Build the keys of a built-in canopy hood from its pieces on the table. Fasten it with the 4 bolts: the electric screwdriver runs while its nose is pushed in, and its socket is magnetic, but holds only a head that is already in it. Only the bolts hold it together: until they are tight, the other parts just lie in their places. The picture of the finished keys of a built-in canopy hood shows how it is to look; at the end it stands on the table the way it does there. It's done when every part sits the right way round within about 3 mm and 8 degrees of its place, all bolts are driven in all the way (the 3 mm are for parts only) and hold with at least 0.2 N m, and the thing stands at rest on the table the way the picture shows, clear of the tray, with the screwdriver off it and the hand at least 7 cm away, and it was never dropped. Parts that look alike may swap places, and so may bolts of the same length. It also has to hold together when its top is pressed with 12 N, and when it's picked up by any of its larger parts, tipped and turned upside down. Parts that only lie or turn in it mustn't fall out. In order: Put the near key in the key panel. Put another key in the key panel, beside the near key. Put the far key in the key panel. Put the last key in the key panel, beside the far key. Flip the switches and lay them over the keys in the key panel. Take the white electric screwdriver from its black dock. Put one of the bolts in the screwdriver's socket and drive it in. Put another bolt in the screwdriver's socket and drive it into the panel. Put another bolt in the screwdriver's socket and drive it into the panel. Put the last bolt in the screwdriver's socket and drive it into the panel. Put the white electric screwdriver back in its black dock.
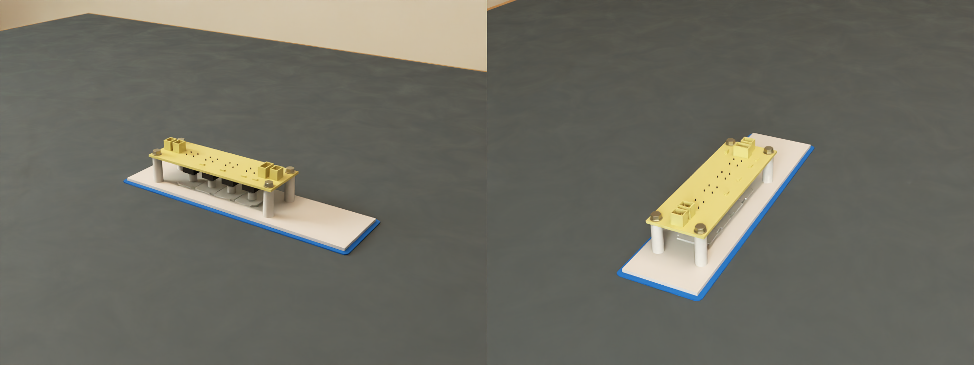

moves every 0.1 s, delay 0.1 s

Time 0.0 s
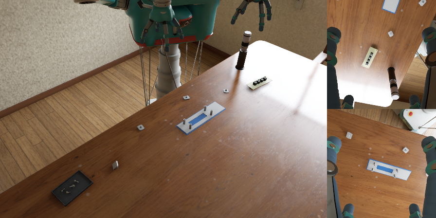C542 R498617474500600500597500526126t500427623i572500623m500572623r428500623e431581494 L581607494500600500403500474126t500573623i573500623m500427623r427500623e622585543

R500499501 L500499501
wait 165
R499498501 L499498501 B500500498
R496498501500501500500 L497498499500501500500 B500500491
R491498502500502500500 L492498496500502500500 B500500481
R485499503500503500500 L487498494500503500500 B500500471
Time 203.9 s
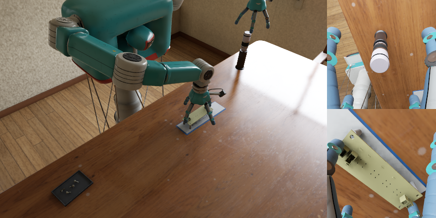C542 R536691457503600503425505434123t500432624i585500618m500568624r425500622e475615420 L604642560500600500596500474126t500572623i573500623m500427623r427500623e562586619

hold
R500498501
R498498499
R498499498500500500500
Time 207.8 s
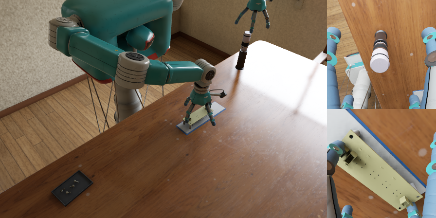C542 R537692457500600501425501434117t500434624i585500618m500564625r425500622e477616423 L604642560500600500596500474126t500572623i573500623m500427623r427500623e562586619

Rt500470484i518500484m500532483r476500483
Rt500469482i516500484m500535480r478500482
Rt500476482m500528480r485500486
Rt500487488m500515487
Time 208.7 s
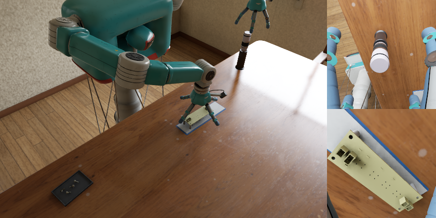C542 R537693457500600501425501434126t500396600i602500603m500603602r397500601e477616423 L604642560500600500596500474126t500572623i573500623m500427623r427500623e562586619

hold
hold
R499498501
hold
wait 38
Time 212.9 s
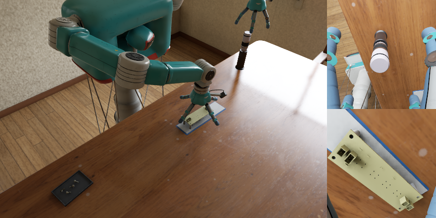C542 R537693457500600501425501434126t500395599i602500602m500604601r396500600e477616423 L604642560500600500596500474126t500572623i573500623m500427623r427500623e562586619

hold
hold
hold
hold
hold
hold
hold
hold
hold
hold
hold
hold
hold
Ri503500496
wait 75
R500497500 L499500500
R500495500 L498503500
R499492500t500505505i496500504m500493507r507500507 L497508500
R498489499t500511510i491500508m500488510r512500510 L495513500
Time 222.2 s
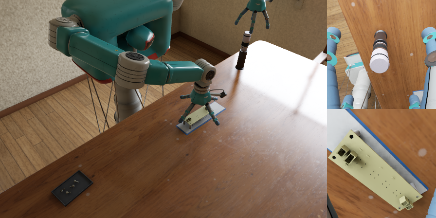C542 R537692457500600501425501434126t500395599i603500602m500604600r396500600e477616423 L604643560500600500596500474126t500572623i573500623m500427623r427500623e562586619

R494486496500501500500t500510508i492500507 L494519499
R488482491500502500500m500492505r508500505 L495525499
R480481485500504500500m500490506r510500506 L496530499
R472481478500507500500t500498496i504500495m500488508r511500508 L497533499
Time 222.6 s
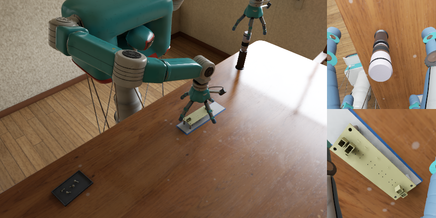C542 R534687455501600501424501435126t500410614i591500613m500592611r408500611e474612419 L602651559500600500596500474126t500572623i573500623m500427623r427500623e562587619

R466483473500509501500t500505502i514500486m500488508r512500508e470481471 L498532500
R462485469500510501500t500507505m500488508r512500508 L498528500
R460488468500511500500t500512509m500491506r506500504 L499522501
R459489467500512500500t500512508m500495503r506500503 L499515501
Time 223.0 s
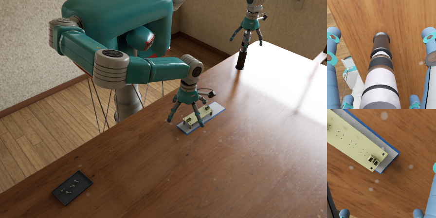C542 R521680444500600501417501445126t500411613i598500607m500579619r421500619e462605407 L601666559500600500596501474126t500572623i573500623m500427623r427500623e564590617

R458491467500512501500t500512508m500496502r504500502 L499509500
R459493468500512501500t500506502i495500505m500486504r515500505 L500504500
R459494468500512501500t500517505i481500516m500464506r536500507 L500501501t500493500i492500500m500508500r507500500
R458494467500512501500t500532505i463500523m500443500r557500500 Lt500488500i488500500m500512500r512500500
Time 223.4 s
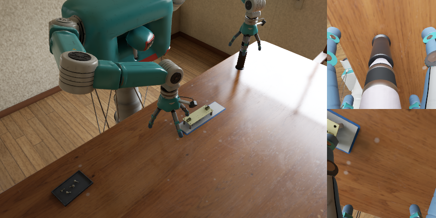C542 R504677429501600501408501460126t500425622i601500603m500571624r428500623e443600396 L601671559500600500596500474126t500572623i573500623m500427623r427500623e566592617

R459494467500512500500t500538504i454500520m500442492r559500492e451490490 Li489500500m500511500
R459495467500512500500t500532501i453500510m500460490r541500490 Lt500491499i489500499m500510499r510500499
R459495467500512501500t500482496i495500497m500541497r459500497 Lt500494499i489500499m500511499r510500499
R458496467500511501500t500465496i519500494m500561501r439500501 Lt500495500i489500500m500511500r511500500
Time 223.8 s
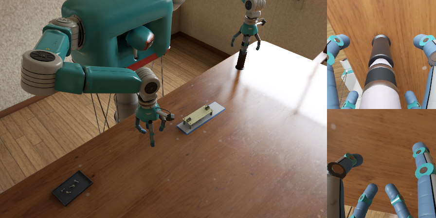C542 R486675414501600501403501478036t500462627i554500629m500512622r488500622e422597391 L601671559500600500596500474106t500560623i559500623m500440624r440500624e566592617

R459496467500511500500 Lt500495500i488500500m500512500r512500500
R459497467500512500500i515500497 Lt500494500i487500500m500512500r512500500
R459498467500512501500e459494508 Lt500492500i488500500m500512500r512500500
R459500466500512501500 Lt500491500i488500500m500512500r512500500
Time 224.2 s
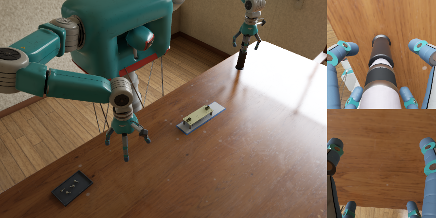C542 R469674399501600501400501495126t500429623i571500624m500569624r431500624e401596391 L601671559500600500596500474085t500553623i546500623m500454623r454500623e566592617

R459501466499512500500 Lt500491500i488500500m500512500r512500500
R458501467499512500500 Lt500492500i488500500m500512500r512500500
R458501468500511500500 Lt500488500i488500500m500512500r512500500
R459502468500510500500 Lt500488500i488500500m500512500r513500500
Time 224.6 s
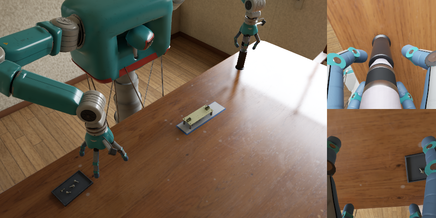C542 R451675384501600500401501513126t500427623i573500623m500572623r428500623e385594396 L601671559500600500596500474061t500542623i532500623m500468623r467500623e566591617

R461504469500508501500 Lt500488500i493500500m500508500r511500500
R466506472500505501500 Lt500488500i495500500m500506500r506500500
R474507478499503500500 L500499500t500488500i499500500m500501500r501500500
R482507485 L500498500t500495498i489500496m500512495r512500495
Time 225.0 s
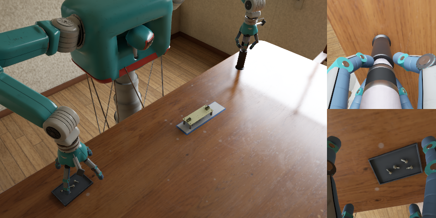C542 R435678371500600501403500525126t500427623i573500623m500572623r428500623e376594400 L601671559500600500596500474038t500528623i523500624m500477624r478500624e566591617

R489506491 L500494500t500487492i473500485m500528484r528500484
R495504496 L500487501t500479485i462500472m500539472r539500471
L500477500t500476484i459500467m500540467r541500466
L500468500t500475483i459500465m500541465r542500464
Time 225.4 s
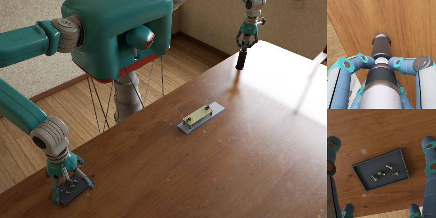C542 R430681366500600500403500526126t500427623i573500623m500572623r428500623e374595400 L601669559500600500596500474028t500521621i521500623m500480623r480500623e565591617

R500499501 L500463500i459500465
L500460500r542500464
L500460500
L500463500
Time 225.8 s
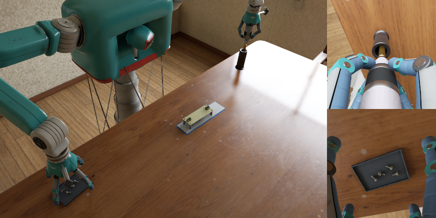C542 R430681366500600500403500526126t500427623i573500623m500572623r428500623e374595400 L601653559500600500596500474027t500521621i520500622m500480623r480500623e562586619

L499470500
L499478501
L499486501
Li459501464r542501463
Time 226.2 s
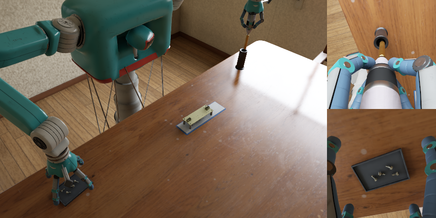C542 R430681366500600500403500526126t500427623i573500623m500572623r428500623e374595400 L601643559500600500596500474027t500521621i520500622m500480623r480500623e561585619

L500497500t500476484
Li459501464r542501463
Li459501464r542501463
Li459501464r542501463
Li459501464r542501463
Li459501464r542501463
Li459501464m500541465r542501463
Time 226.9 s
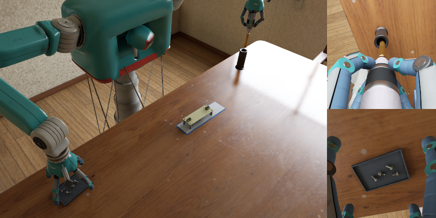C542 R430681366500600500403500526126t500427623i573500623m500572623r428500623e374595400 L601642559500600500596500474027t500521621i520500622m500480623r480500623e561585619

Li459501464r542501463
Li459501464r542501463
Li459501464r542501463
Li459501464r542501463
Li459501464r542501463
Li459501464r542501463
Lt500476485i459501464r542501463
Li459501464r542501463
Li459501464r542501463
Li459501464r542501463
Li458502464r542502463
Li458502464r542502463
Li458502464r542502463
Li459502464r542502463
Li459502463m500541464r542502462
Li459502463r542502462
Li459502463r542502462
Li459502463r542502462
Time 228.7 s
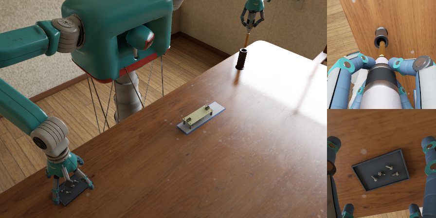C542 R430681366500600500403500526126t500427623i573500623m500572623r428500623e374595400 L601642559500600500596500474027t500521621i520500622m500480623r480500623e561585619

Lt500477485i459502463r542502462
Li459502463r542502462
Li459502463r542502462
Li459502463r542502462
Li458502463r542502462
Li458502463r542502462
Li458502463r542502462
Li458502463r542502462
Li458502463r542502462
Li458502463r542502462
Lt500477486i458502463r542502462
Li458502463r542502462
Li458502463r542502462
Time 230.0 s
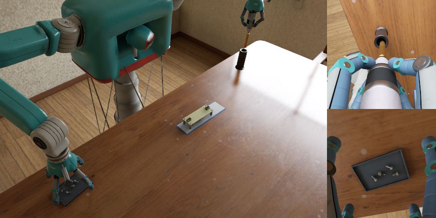C542 R430681366500600500403500526126t500427623i573500623m500572623r428500623e374595400 L601642559500600500596500474027t500521621i520500622m500480623r480500623e561585619

Li458503463r542503462
Li458503463r542503462
Li458503463r542503462
Li458503463r542503462
Li458503463r542503462
Rr499500500 Li458503463r542503462
Ri505500498r495500498 Li458503463r542503462
Ri511500494r488500494 Li458503463m500540465r542503462
Ri515500491r488500494 Li458503463r542503462
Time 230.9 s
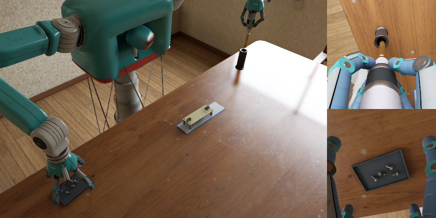C542 R430681366500600500403500526126t500427623i575500623m500572623r425500622e374595400 L601642559500600500596500474027t500521621i520500622m500480623r480500623e561585619

Ri517500488r483500489 Li458503463r542503462
Ri513500491r485500489 Li458503463r542503462
Rr490500493 Li458503463r542503462
Rr494500495 Li458503463r542503462
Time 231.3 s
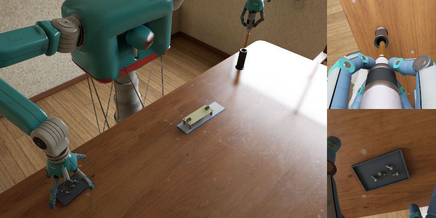C542 R430681366500600500403500526126t500427623i593500611m500572623r406500610e374595400 L601642559500600500596500474027t500521621i520500622m500480623r480500623e561585619

Ri503500498 Li458503463r542503462
Li458503462r542503462
Li458503462r542503462
Rr498500498 Li458503462r542503461
Li458503462r542503461
Li458503462r542503461
Li458503462r542503462
Li458503462r542503462
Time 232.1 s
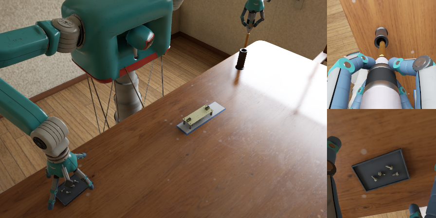C542 R430681366500600500403500526126t500428623i596500609m500572623r405500610e374595400 L601642559500600500596500474027t500521621i520500622m500480623r480500623e561585619

Li458503462r542503461
Li458503462r542503461
Li458503462r542503461
Li458503462r542503461
Li458503462r542503461
Li458503462r542503461
Li458503462r542503461
Li458503462r542503461
Li458503462r542503461
Li458503461r542503461
Li458503461r542503461
Li458503461r542503461
Li458503461r542503461
Li458503461r542503461
Li458503461r542503461
Li458504461r542503461
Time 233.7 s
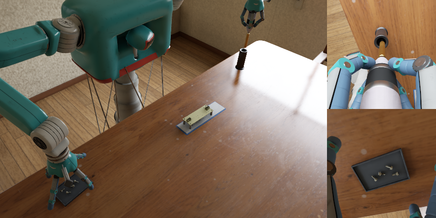C542 R430681366500600500403500526126t500428623i596500609m500572623r405500610e374595400 L601642559500600500596500474027t500521621i520500622m500480623r480500623e561585619

Li458504461r542504461
Li458504462r542504461
Li458504462r542504461
Li458504462r542504461
Li458504462r542504461
Li458504462r542504461
Li458504462r542504461
Li458504461m500539466r542504461
Li458504461r542504461
Li458504461r542504461
Lt500477487i458504461r542504461
Li458504461r542504461
Li458504461r542504461
Lt500477486i458504461r542504460
Li458504461r542504460
Li458504461r542504460
Li458504461r542504461
Rt500502500m500498500 Li458504461r542504461
R499498500500498500500t500511500m500490500 Li458504461r542504461
R499499501500494500500t500513500m500488500 Li458504460r542504460
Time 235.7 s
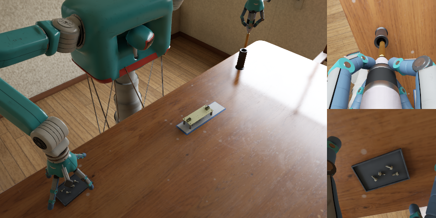C542 R430681366500600500403500526126t500428623i596500609m500572623r405500610e374595400 L601642559500600500596500474027t500521621i520500622m500480623r480500623e561585619

R498500502500489500500t500511500m500489500 Li458504460r542504460
R497500502500483500500t500508500m500489500 Li458504460r542504460
R496501502500478500500t500505500m500489500 Li458504460r542504460
R496502503500473500500t500505500m500489500 Li458504460r542504460
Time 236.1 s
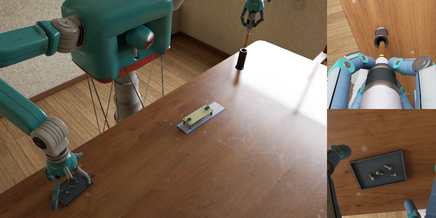C542 R429682367500600500400500506100t500443623i596500609m500556623r405500610e374595401 L601642559500600500596500474027t500521621i520500622m500480623r480500623e561585619

R496502503500471500500t500505500m500489500 Li458504460r542504460
R496502503500470500500t500507500m500489497 Li458504460r542504460
R496502503500470500500t500508500m500488494 Li458504460r542504460
R495502503500470500500t500508500m500488490 Li458504460r542504460
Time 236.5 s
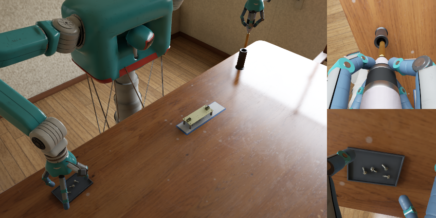C542 R428683368500600500405500469083t500449623i596500609m500545623r405500610e373595401 L601642559500600500596500474027t500521621i520500622m500480623r480500623e561585619

R495501503500470500500t500508498m500488490 Li458504460r542504460
R496501503500470500500t500508496m500489494r499500499 Li458504460r542504460
R496502503500470500500t500509493m500489497 Li458504460r542504460
R496502503500471500500t500512490m500490499 Li458504460r542504460
